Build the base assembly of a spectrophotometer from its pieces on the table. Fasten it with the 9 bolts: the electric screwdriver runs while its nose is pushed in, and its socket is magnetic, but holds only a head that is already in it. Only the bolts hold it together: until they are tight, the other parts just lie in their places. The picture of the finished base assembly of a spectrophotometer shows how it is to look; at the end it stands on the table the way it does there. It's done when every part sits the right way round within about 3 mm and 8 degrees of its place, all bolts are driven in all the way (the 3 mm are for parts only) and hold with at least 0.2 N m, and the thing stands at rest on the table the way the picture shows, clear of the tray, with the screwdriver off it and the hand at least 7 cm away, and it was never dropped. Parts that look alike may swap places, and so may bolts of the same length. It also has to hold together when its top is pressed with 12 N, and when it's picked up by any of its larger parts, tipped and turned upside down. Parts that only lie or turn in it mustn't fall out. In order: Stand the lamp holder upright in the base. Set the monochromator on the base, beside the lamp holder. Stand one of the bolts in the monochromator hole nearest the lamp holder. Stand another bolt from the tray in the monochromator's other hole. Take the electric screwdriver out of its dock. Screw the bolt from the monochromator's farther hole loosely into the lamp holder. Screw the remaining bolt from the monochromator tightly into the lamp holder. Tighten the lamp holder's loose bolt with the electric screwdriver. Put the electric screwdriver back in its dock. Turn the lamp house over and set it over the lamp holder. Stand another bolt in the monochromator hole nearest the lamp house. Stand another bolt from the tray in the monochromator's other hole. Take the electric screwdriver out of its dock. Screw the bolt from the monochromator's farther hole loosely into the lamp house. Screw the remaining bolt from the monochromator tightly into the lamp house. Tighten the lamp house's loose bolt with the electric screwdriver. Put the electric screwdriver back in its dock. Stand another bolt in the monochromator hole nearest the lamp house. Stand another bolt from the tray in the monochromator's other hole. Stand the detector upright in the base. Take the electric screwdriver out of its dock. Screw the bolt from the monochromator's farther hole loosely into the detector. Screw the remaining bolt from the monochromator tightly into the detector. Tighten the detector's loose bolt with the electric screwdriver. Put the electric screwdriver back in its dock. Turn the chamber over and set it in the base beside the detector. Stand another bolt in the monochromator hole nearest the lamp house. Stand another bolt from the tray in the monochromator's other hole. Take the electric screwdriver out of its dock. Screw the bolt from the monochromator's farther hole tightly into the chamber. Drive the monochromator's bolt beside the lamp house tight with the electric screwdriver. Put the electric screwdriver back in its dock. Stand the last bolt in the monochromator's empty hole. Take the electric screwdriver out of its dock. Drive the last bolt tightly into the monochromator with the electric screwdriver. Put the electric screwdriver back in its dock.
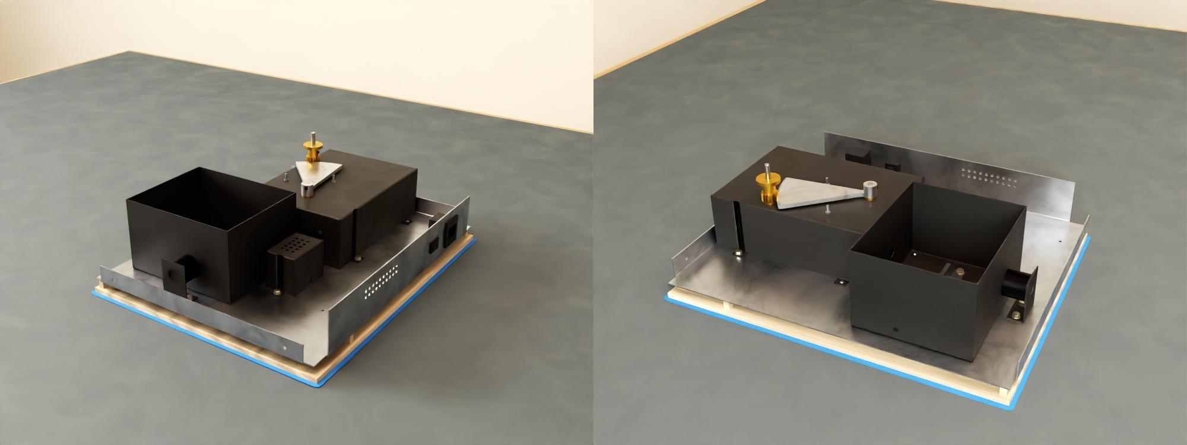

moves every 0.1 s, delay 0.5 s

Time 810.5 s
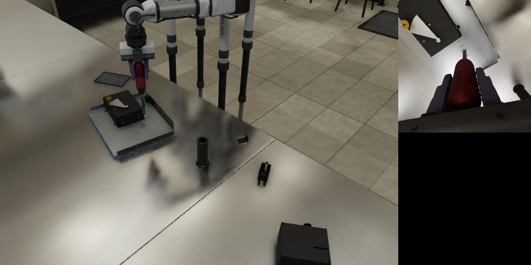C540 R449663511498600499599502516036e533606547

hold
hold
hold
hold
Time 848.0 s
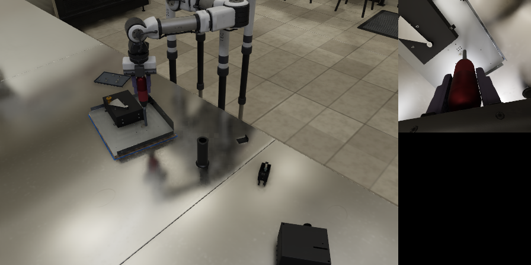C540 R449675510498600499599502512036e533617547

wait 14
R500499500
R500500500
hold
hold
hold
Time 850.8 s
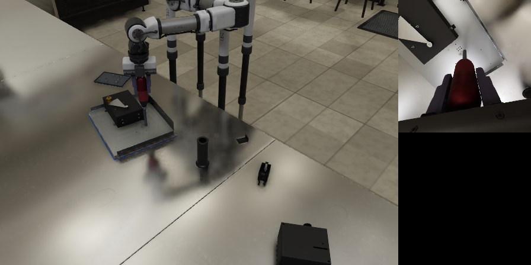C540 R449675510498600499599502512036e533617547

hold
hold
hold
hold
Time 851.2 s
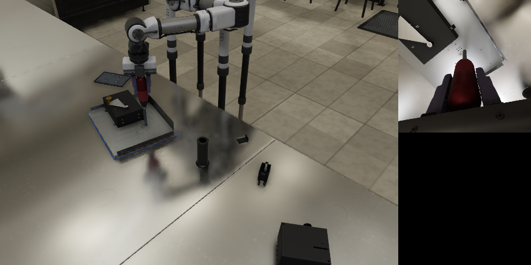C540 R449675510498600499599502512036e533617547

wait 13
R500501500
R500502500
R500503500
R500503500
R500503500
hold
R499503500
hold
hold
hold
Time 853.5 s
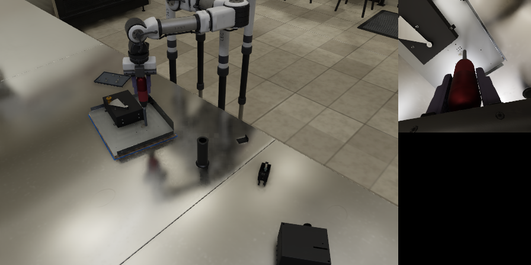C540 R449675510498600499599502512036e533617547

hold
hold
hold
hold
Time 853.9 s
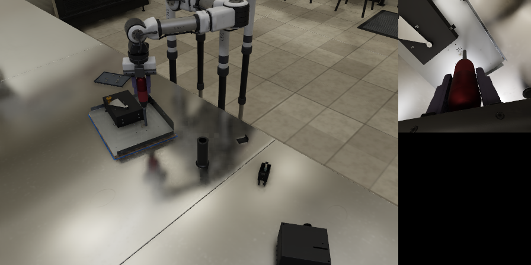C540 R449675510498600499599502512036e533617547

hold
R500502500
R500500500
R500499500
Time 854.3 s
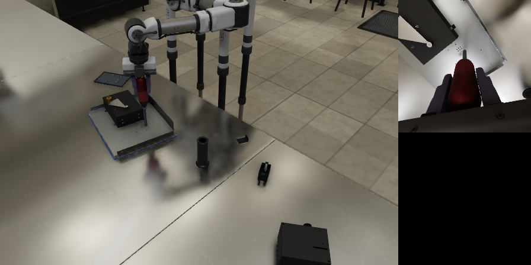C540 R449675510498600499599502512036e533617547

hold
hold
hold
hold
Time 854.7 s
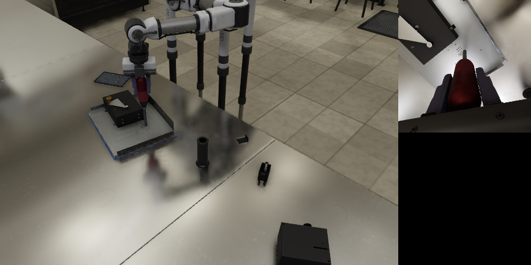C540 R449675510498600499599502512036e533617547

hold
hold
hold
hold
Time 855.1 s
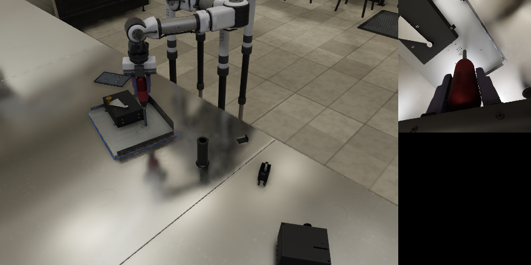C540 R449675510498600499599502512036e533617547

hold
hold
hold
hold
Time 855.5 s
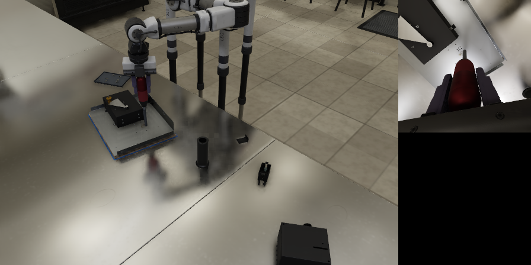C540 R449675510498600499599502512036e533617547

hold
hold
R500500500
R500496500
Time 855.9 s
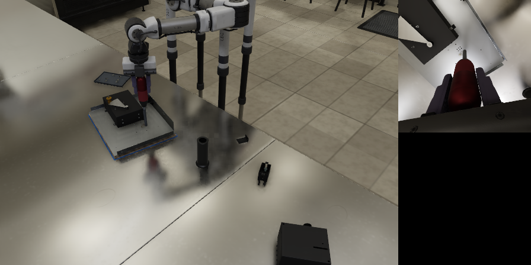C540 R449675510498600499599502512036e533617547

R500488500e500491500
R500480500e500483500
R500480501e500481500
R500489501
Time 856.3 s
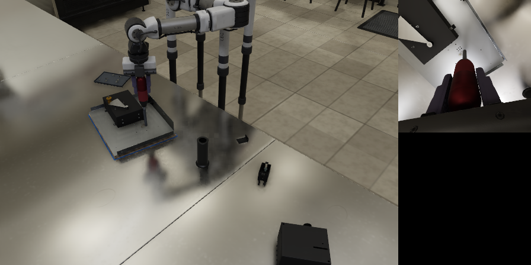C540 R449675510498600499599502512036e533617547

hold
hold
hold
hold
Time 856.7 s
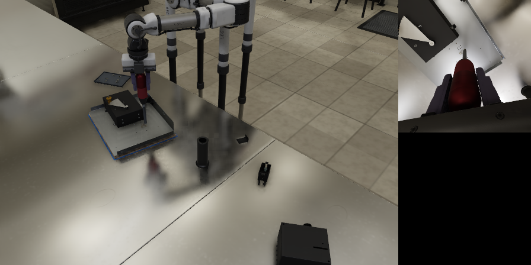C540 R449671510498600499599502512036e533613547

hold
hold
hold
hold
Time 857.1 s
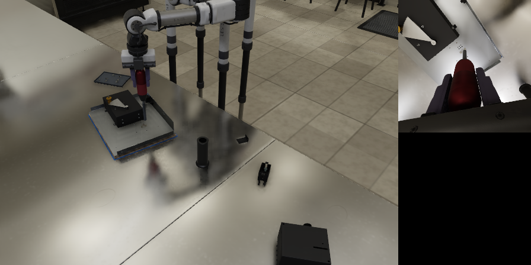C540 R449668511498600499599502512036e533610547

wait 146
R500498500
hold
R498496499
R495494497501500499500
R492493495501500498500
R490495494501500498500
R490496494501500498500
R492497495
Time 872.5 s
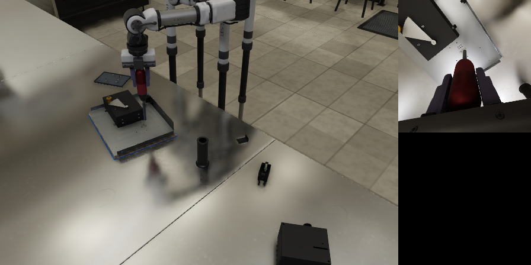C540 R449668511498600499599502512036e533610547

R495497498500500499500
R499498500
hold
hold
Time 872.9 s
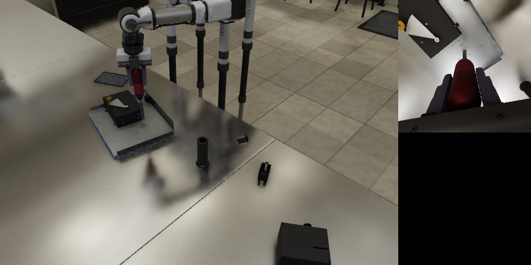C540 R446666509500600501599500512036e529609544

R500499500
hold
hold
hold
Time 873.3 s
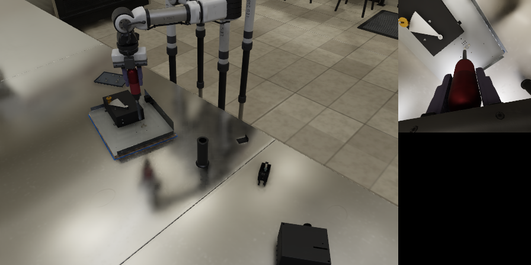C540 R443665507502600502599498512036e525608542

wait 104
R501499500
R503499500500500501500
hold
hold
hold
hold
hold
hold
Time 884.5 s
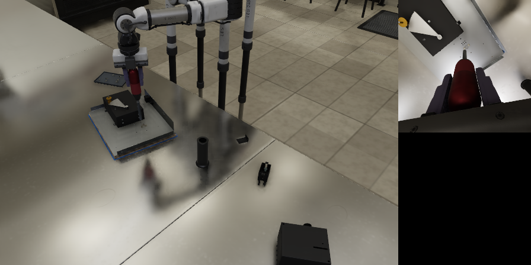C540 R444665507501600502599499512036e526608543

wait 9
R499499500
hold
hold
hold
hold
hold
hold
hold
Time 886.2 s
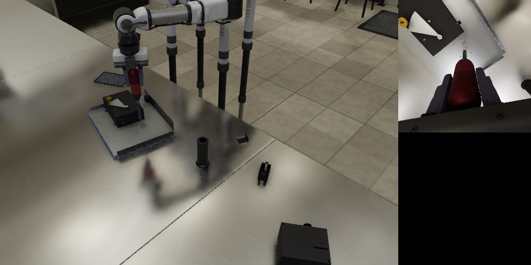C540 R444665507501600502599499512036e526608543

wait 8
R500500500
R500503500
R500506500
R500507500e500509500
R500508500
R500509500e500512501
R500509500
R500509500
R500507500e500509501
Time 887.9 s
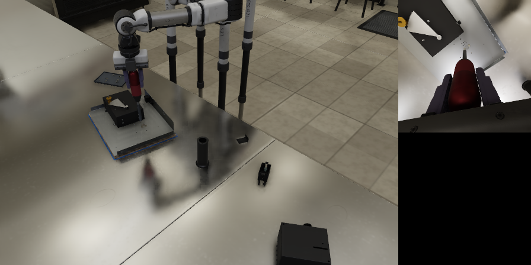C540 R444668507501600502599499512036e526609543

R500507501
R500505500
R500499500
hold
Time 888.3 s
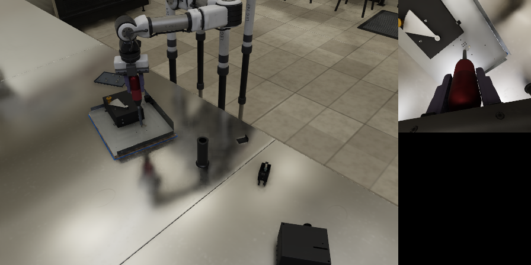C540 R444672507501600502599499512036e526614543

hold
hold
hold
hold
